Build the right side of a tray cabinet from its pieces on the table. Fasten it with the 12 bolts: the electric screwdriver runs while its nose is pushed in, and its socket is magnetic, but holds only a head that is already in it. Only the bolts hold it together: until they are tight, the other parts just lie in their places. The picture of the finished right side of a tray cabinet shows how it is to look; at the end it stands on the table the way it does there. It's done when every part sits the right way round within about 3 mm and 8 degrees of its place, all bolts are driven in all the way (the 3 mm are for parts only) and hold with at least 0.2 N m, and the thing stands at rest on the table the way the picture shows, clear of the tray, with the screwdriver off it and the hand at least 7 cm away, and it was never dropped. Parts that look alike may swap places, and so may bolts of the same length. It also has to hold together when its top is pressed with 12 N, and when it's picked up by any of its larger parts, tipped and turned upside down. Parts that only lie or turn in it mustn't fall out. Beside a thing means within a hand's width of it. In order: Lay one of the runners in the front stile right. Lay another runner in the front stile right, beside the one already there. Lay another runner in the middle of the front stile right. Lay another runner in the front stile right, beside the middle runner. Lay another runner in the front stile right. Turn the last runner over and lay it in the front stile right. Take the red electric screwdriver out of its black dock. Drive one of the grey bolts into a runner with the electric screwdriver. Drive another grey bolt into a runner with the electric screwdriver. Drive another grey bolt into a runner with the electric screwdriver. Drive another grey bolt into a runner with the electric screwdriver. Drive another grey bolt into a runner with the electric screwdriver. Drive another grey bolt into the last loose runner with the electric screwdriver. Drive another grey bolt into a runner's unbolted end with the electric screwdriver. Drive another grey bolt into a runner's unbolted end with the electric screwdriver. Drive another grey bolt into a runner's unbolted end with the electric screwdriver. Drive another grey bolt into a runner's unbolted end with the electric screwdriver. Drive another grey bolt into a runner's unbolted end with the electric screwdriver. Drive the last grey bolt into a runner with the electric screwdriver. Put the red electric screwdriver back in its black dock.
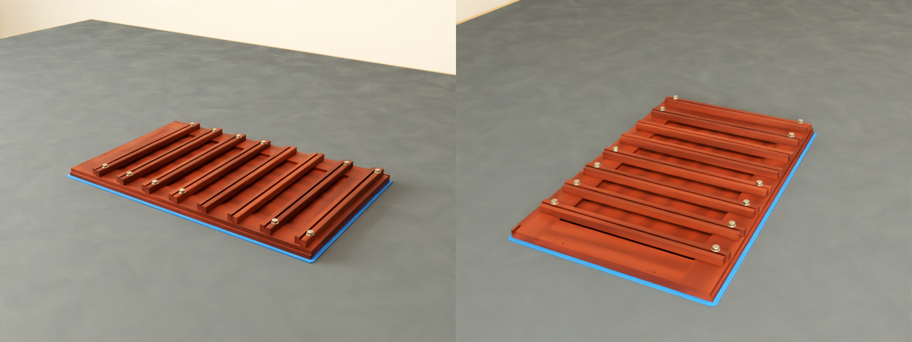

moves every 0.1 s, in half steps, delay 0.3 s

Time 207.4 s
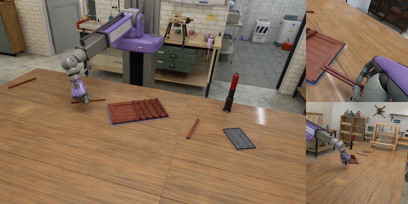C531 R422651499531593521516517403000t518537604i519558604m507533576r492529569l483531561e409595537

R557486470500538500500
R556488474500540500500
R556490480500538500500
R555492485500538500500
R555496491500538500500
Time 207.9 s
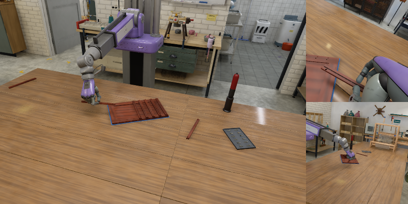C531 R436648490535593512487518403000t518537604i519558604m507533576r492529569l483531561e424592536

R555500494500540500500
R554502495501538499500
R552504500503538500500
R551506504503538500500
R549506511500540500500
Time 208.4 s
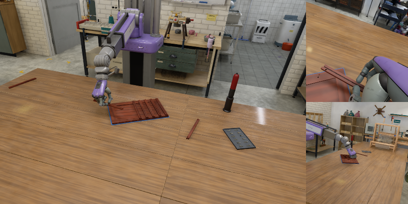C531 R451647486537593500453519414000t518537604i519558604m507533576r492529569l483531561e446591537

R548506515501538499500
R549508522501538499500
R549510525503538500500
R548510529501538499500
R545510532501538499500
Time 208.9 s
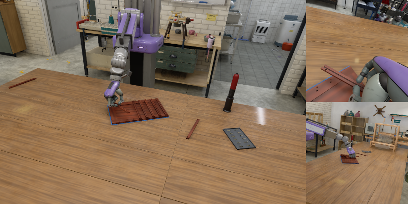C531 R462649488536593490430520432000t518537604i519558604m507533576r492529569l483531561e460592539

R543512536501536499500
R538514536501532499500
R525520526501524499500
R514524517501516499500
R504522507
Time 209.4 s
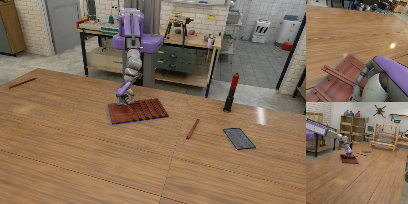C531 R475652496531593479411521460000t518537604i519558604m507533576r492529569l483531561e479595545

R500516503
hold
hold
hold
hold
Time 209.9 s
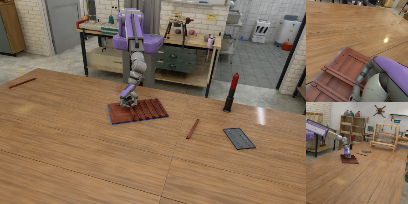C531 R477657497530593478408522467000t518537604i519558604m507533576r492529569l483531561e482599545

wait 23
R497500503
R497506503500502500500
R497510503501504499500
R499516501501504499500
R500516503500504500500
R500512503500502500500
R499506501
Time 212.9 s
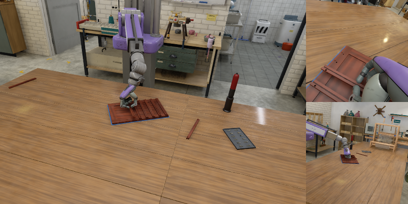C531 R477659498530593478408522468000t518537604i519558604m507533576r492529569l483531561e482600545

R499504501
R499502501
hold
hold
Ri501497499
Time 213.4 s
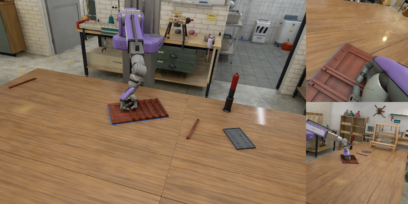C531 R477662498530593478408523469000t518537604i519558604m507533576r492529569l483531561e482602545

hold
hold
hold
hold
hold
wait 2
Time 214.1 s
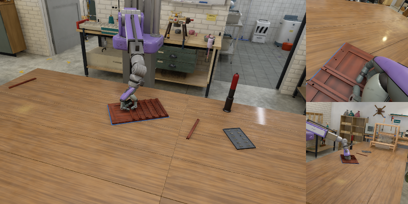C531 R477662498530593478408523469000t518537604i519558604m507533576r492529569l483531561e482602545

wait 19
Ri500498499
Rt500501499i500499499r500500499
Rt500499500i500501500r500500501
Rr499500500
Rt500498500i500501501r500500499
Ri500501501r500500499
Rt500497500i500503501
Rt500494501i499508501m500501503r500500502l500500502
Rt500496501i499506501m500502507r500501503l499501505
